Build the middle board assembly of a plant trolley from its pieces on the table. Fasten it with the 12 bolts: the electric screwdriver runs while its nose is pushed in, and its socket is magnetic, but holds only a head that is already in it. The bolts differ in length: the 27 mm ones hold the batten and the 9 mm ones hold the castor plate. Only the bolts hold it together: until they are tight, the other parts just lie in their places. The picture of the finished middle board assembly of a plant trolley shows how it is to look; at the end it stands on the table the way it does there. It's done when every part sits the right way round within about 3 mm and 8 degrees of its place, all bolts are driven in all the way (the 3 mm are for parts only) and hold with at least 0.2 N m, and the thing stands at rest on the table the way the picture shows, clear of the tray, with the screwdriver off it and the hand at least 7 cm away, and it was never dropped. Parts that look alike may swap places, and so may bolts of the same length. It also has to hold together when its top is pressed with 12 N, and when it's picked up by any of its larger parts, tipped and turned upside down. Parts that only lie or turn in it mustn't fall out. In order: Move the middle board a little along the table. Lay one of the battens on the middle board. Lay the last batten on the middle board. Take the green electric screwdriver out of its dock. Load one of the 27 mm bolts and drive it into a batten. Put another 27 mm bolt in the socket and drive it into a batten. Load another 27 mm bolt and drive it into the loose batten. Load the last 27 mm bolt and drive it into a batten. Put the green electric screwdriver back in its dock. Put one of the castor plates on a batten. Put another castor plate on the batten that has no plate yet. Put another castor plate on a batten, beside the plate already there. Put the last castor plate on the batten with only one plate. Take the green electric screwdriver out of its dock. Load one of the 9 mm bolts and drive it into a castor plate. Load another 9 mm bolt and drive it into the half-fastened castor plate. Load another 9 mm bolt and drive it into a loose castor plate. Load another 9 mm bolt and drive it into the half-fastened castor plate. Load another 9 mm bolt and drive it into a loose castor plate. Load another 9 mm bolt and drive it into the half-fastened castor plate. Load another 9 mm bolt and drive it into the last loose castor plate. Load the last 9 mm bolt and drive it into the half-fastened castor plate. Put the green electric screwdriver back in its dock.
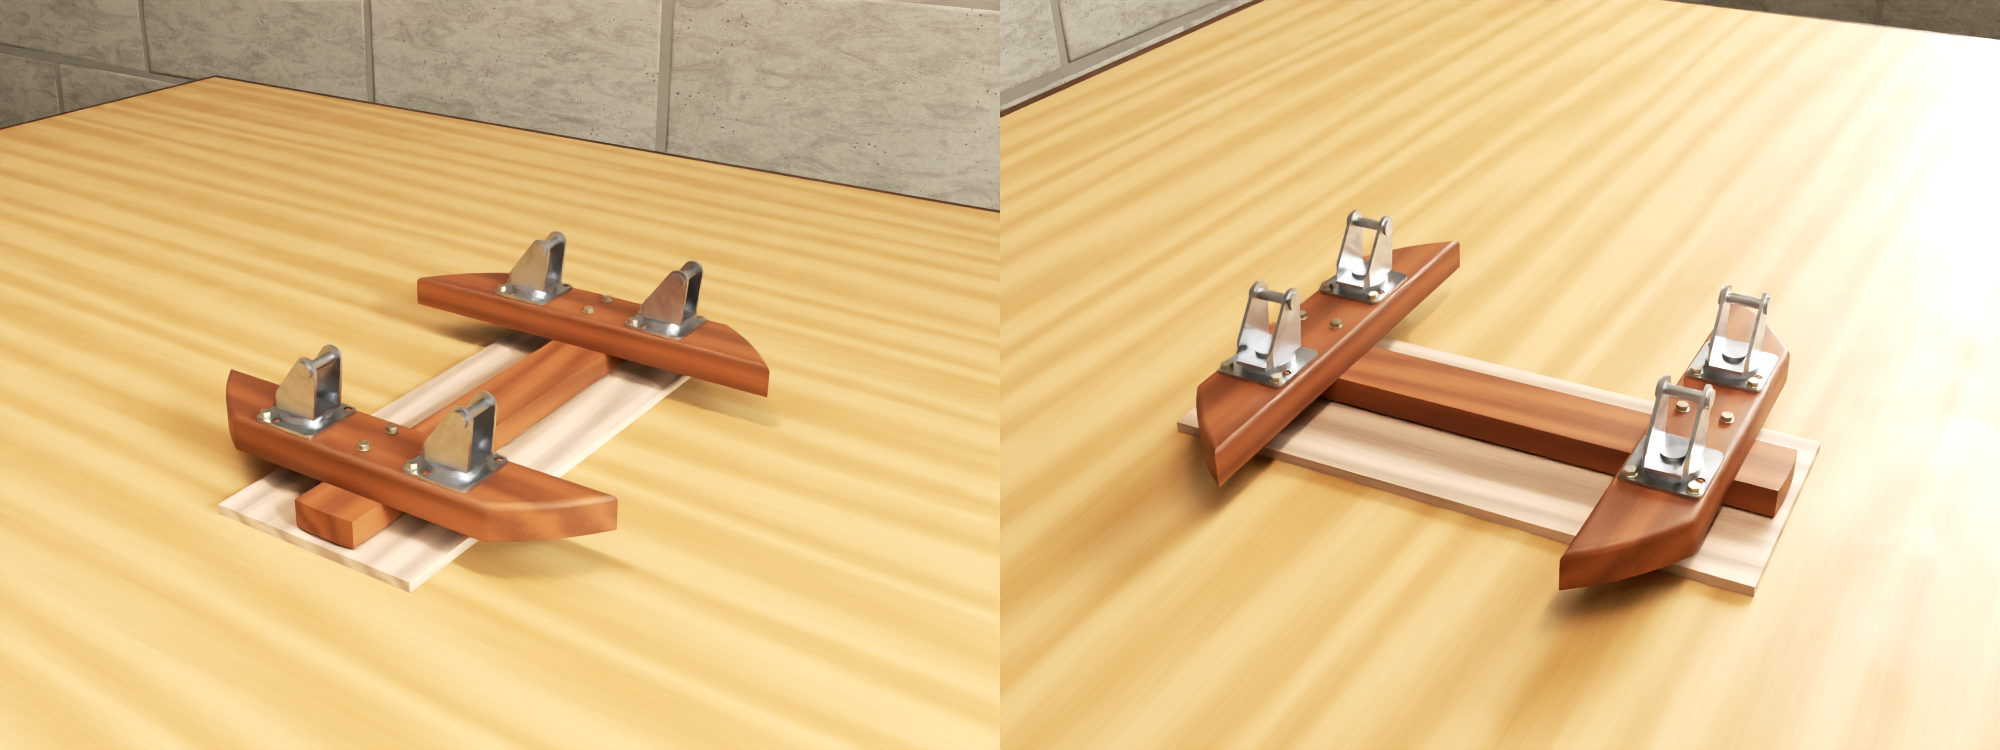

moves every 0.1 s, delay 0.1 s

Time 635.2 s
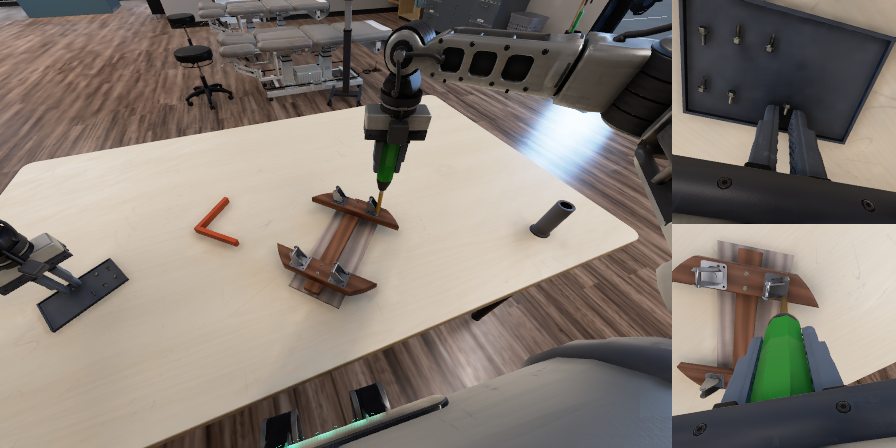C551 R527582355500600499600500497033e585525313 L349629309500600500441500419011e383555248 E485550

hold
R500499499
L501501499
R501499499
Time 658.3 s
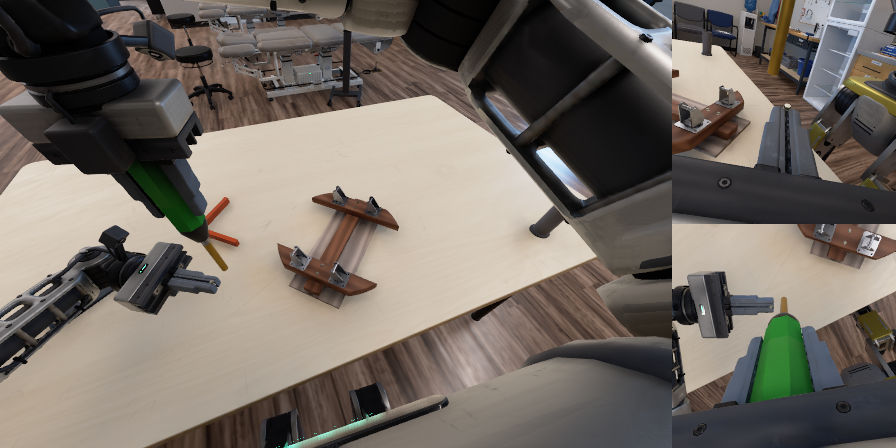C550 R453552295501600500600499507033e523507310 L450594293599500485485500401002e388574232 E485550

R491502493
R496501497
hold
hold
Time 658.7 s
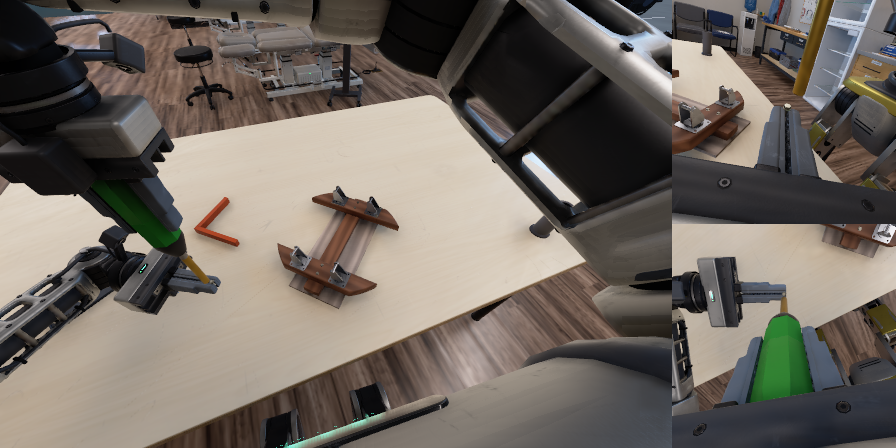C550 R449553292500600500600500507033e518507308 L450594293599500485485500401002e388574232 E485550

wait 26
R500500500
R500501501
R501502503
R501503504
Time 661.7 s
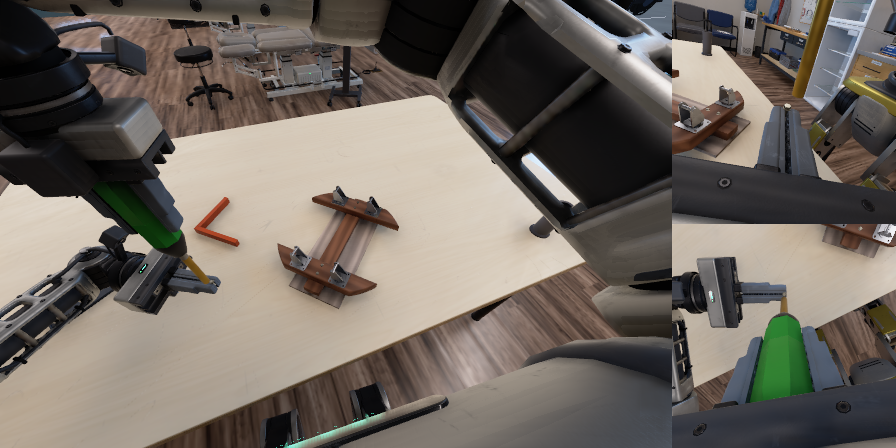C550 R449554292500600500600500507033e518507308 L450594293599501485485500401002e388574232 E485550

R501504503
R501503502
R500502501
R500501500
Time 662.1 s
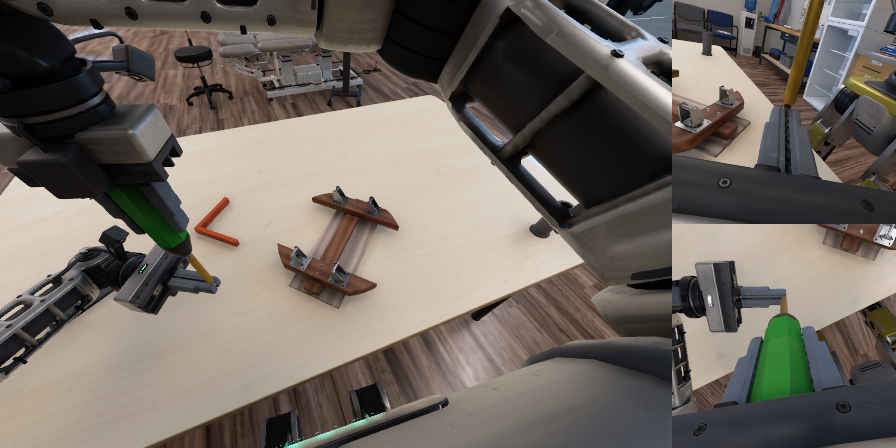C550 R449556293500600500600500507033e519508309 L450594293599500485485500401002e388574232 E485550

R500501500
hold
hold
R500500499
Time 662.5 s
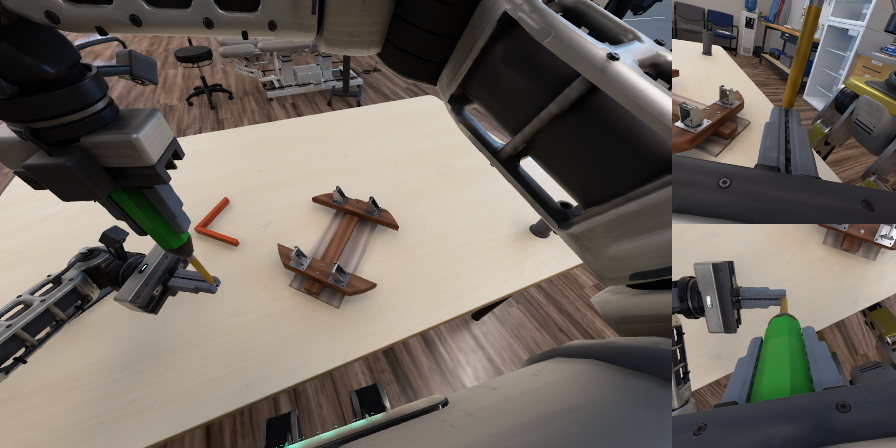C550 R449557293500600500600500507033e519509309 L450594293599501485485500401002e388574232 E485550

hold
R501500500 L500499500
R501500501500505500500
R501502500500514500500
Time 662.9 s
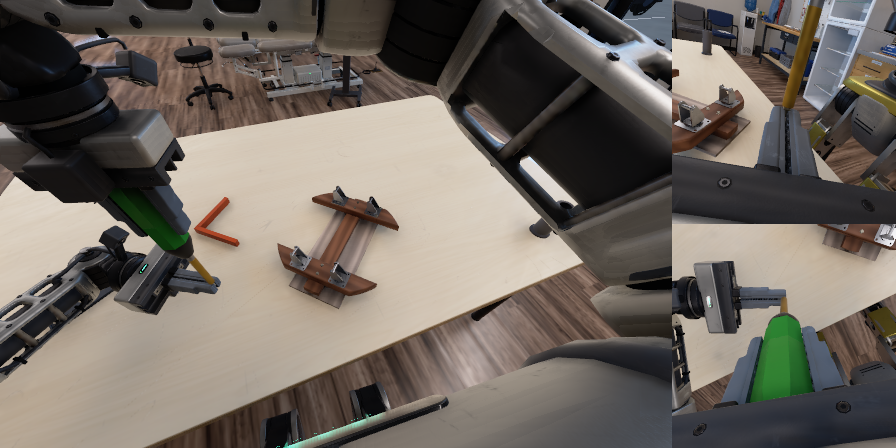C550 R449557293500600500600500507033e519509309 L450594293599501485485500401002e388574232 E485550

R500503500500522500500 L500499500500500499500
R500503499500526500500
R500502500500512499500
R501502500500484499500
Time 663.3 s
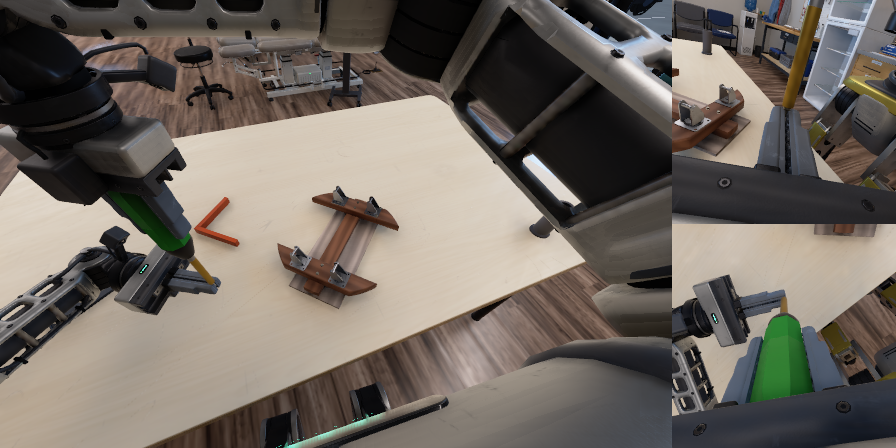C550 R449557293499600500598501478033e519508309 L450595293599501485485499401002e388574232 E485550

R501502500500465500500
R501502500500458500500
R500502500501457499500
R500502500501457499500
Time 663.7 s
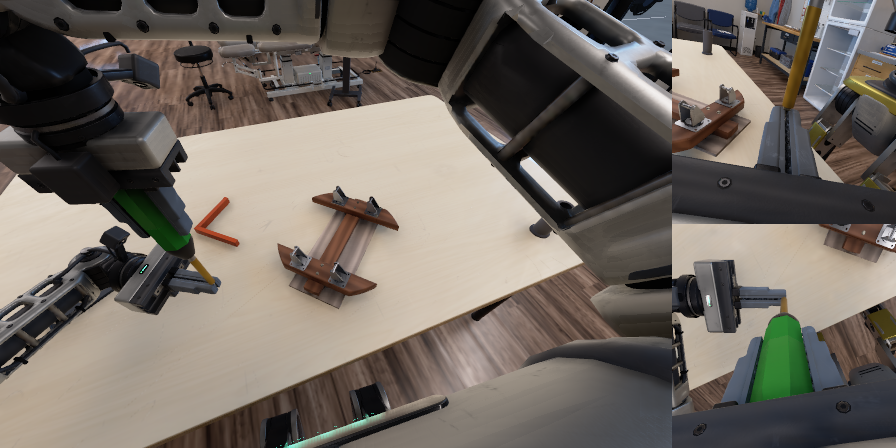C550 R449557293499600500597501524033e519510310 L450594293599501485485500401002e388574232 E485550

R500502500500457500500
R501502500500457500500
R501502500501457500500
R500502499501457500500
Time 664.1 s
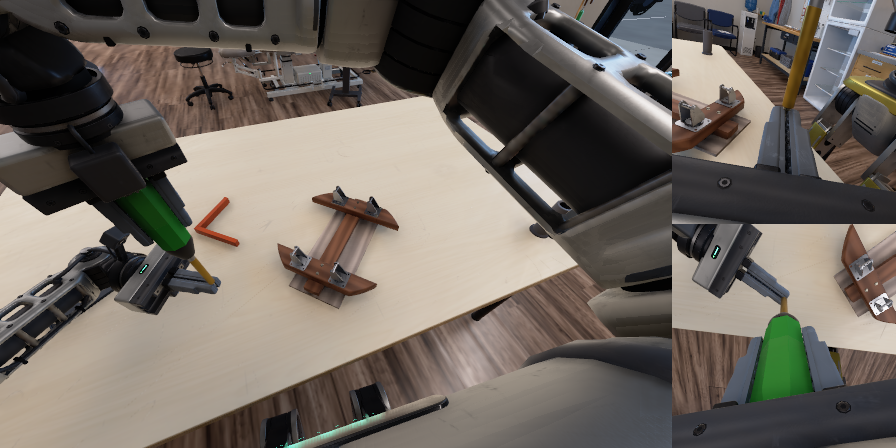C550 R449557293499600500570501571033e519511310 L450594293599501485485500401002e388574232 E485550

R500502500501457499500
R500502500500457499500
R500501500500466500500
R500499500500483500500
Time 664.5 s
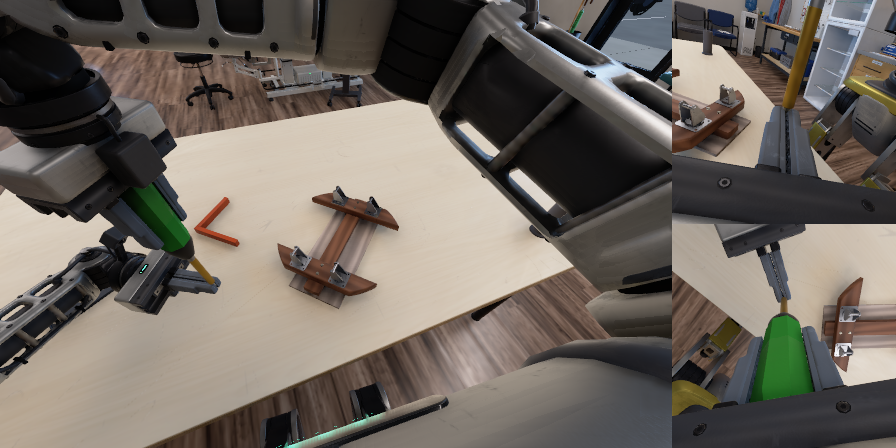C550 R449557293500600500515500599033e518513310 L450594293599501485485500401001e388574232 E485550

R500498500
hold
R500500500501499500500
hold
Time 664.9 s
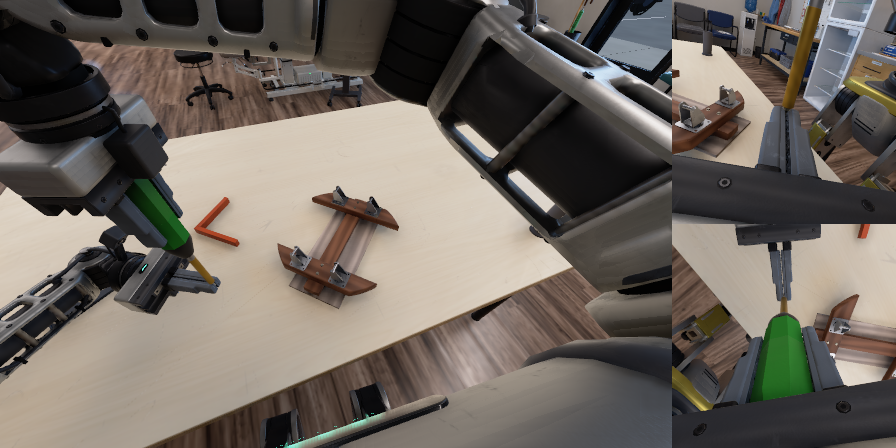C550 R449557293499600500500500600033e518513310 L450594293599500485485500401001e388574232 E485550

R500500500
hold
hold
hold
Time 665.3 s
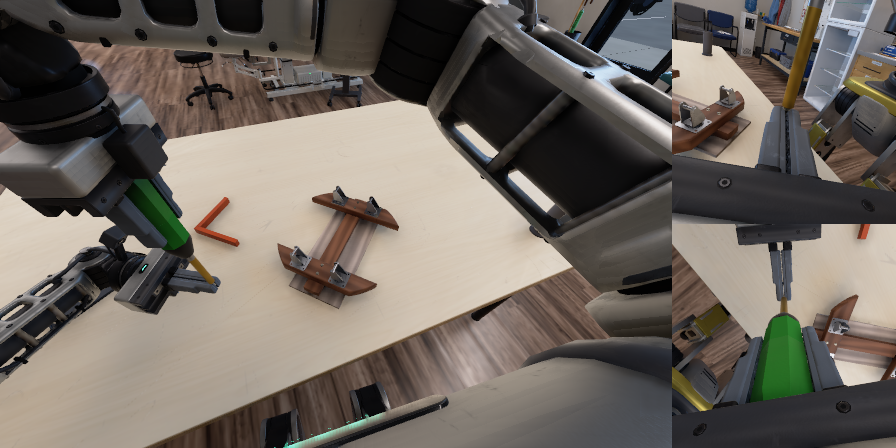C550 R449557293500600500500500600033e518513310 L450594293599500485485500401001e388574232 E485550

hold
hold
hold
hold
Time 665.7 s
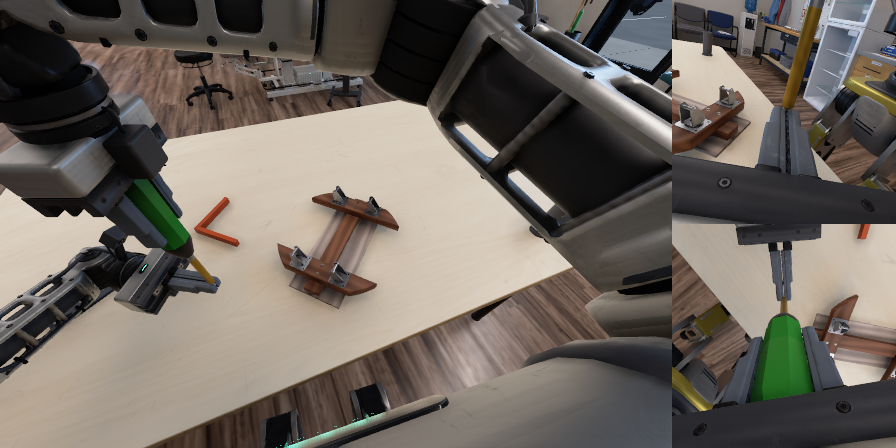C550 R449557293500600500500500600033e518513310 L450594293599500485485500401001e388574232 E485550

hold
hold
hold
hold
hold
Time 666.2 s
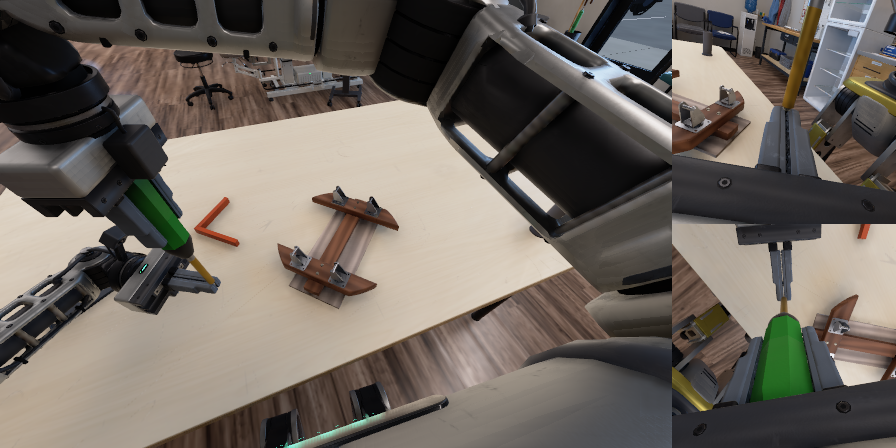C550 R449557293500600500500500600033e518513310 L450594293599500485485500401001e388574232 E485550

hold
hold
hold
hold
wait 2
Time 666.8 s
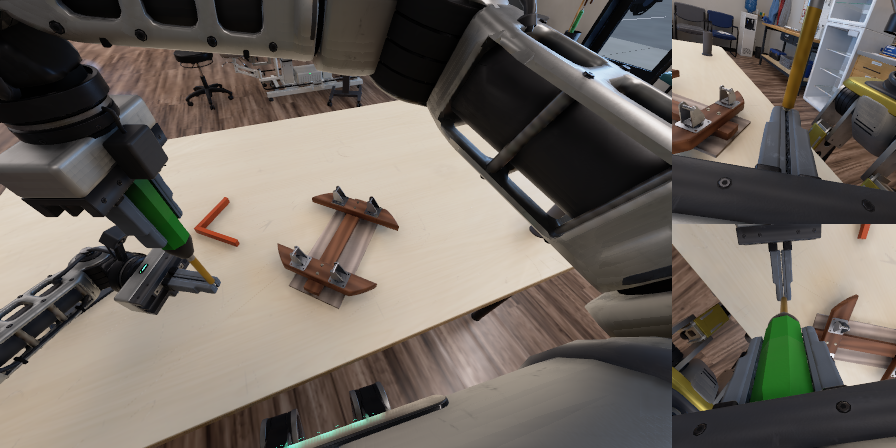C550 R449557293500600500500500600033e518513310 L450594293599500485485500401001e388574232 E485550

hold
hold
hold
hold
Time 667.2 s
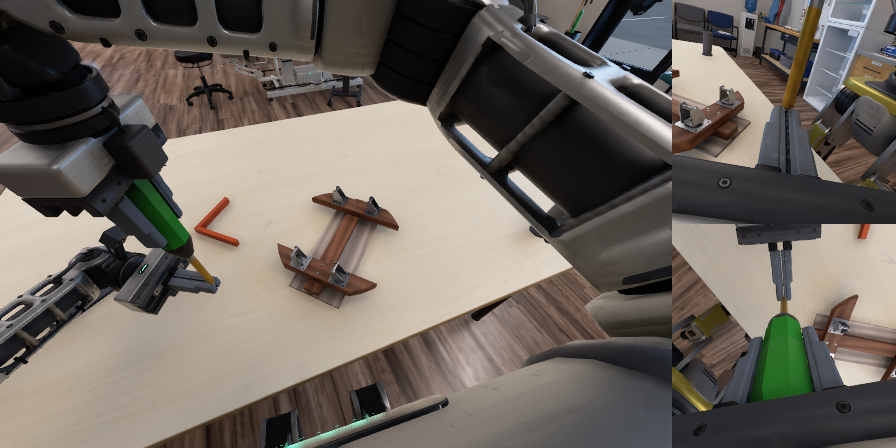C550 R449557293500600500500500600033e518513310 L450594293599500485485500401001e388574232 E485550

hold
R500500500500501500500
R500498500500506500500
R500497500500513500500
R500497500500529500500
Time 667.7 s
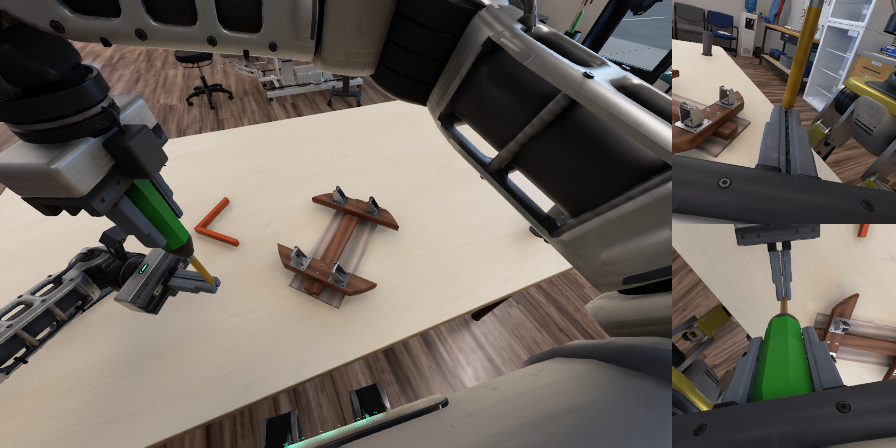C550 R449557293500600500503500600033e518513310 L450594293599500485485500401001e388574232 E485550

R501498500500540500500
R501499500500530500500
R500500500500514500500
R499500499
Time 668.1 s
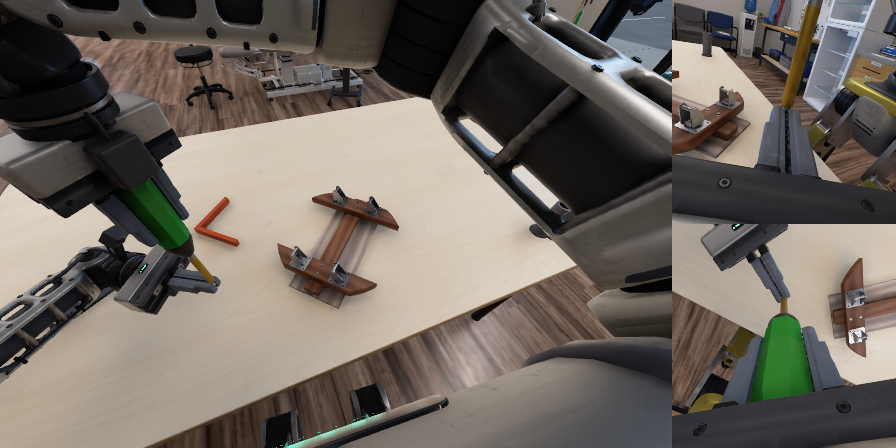C550 R449556293500600500548500588033e519512310 L450594293599500485485500401002e388574232 E485550

R500500498
R501500499
R502500501500500500500
R501502501
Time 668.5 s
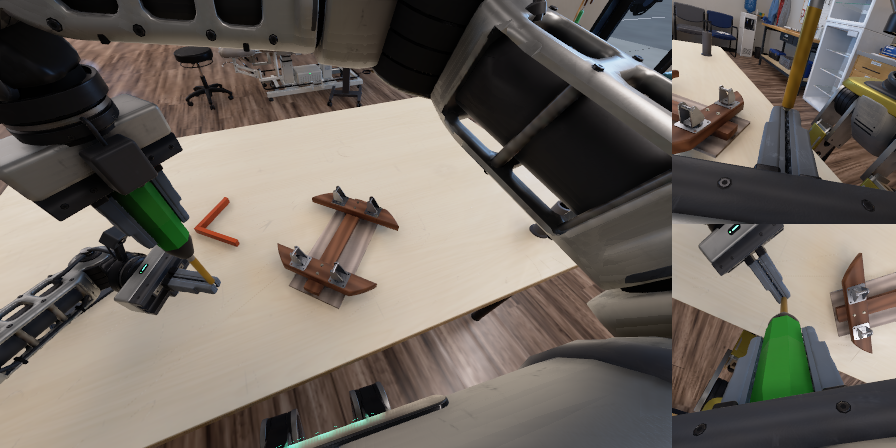C550 R449557293500600501549500587033e519511310 L450594293599500485485500401002e388574232 E485550

R500503500500503499500
R500503499500517499500
R500502500500533500500
R501502500500543500500
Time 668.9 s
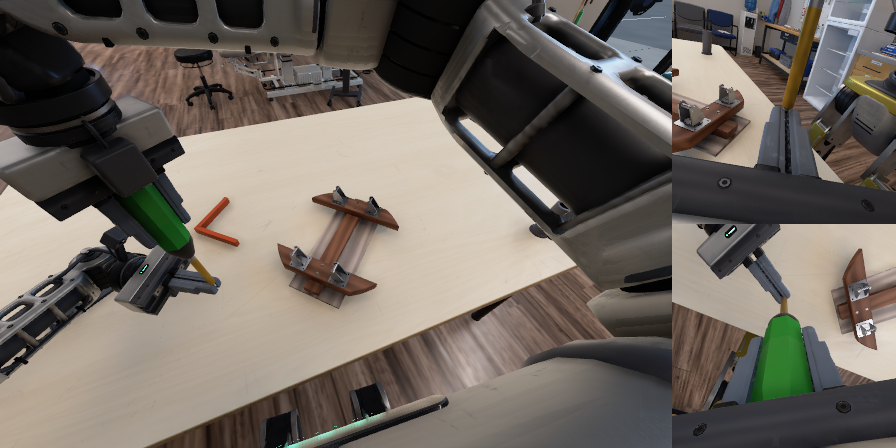C550 R449557293500600500558500581033e519512310 L450595293599501485485499401002e388574232 E485550

R501502500500547500500
R500502500500548499500
R500502500500549499500
R501502499500549500500
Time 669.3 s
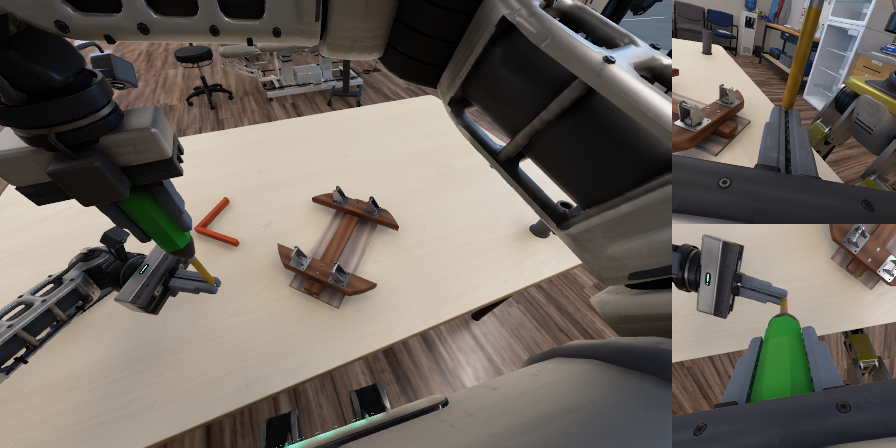C550 R449557293500600500598500519033e519508309 L450595293599501485485500401002e388574232 E485550

R501501499500546500500
R500500500500529500500
R500498500499511499500 L500498500
hold
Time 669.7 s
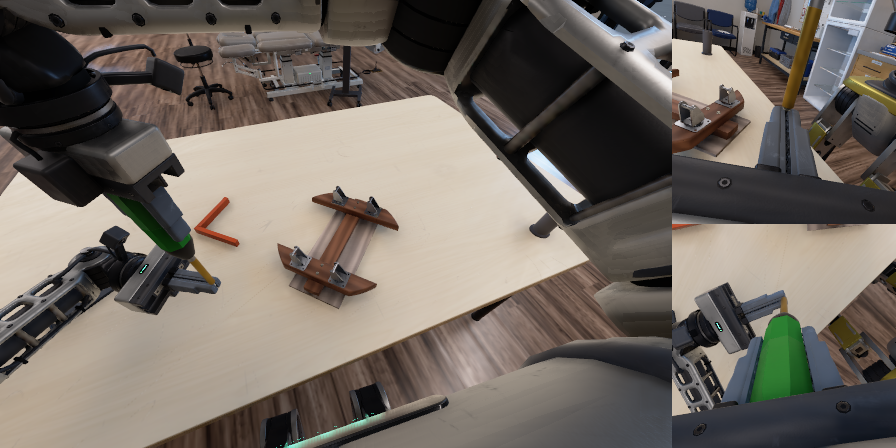C550 R449557293500600500595500467033e519506309 L450594293599501485485500401001e388574232 E485550

hold
R500500499500500500500
hold
hold
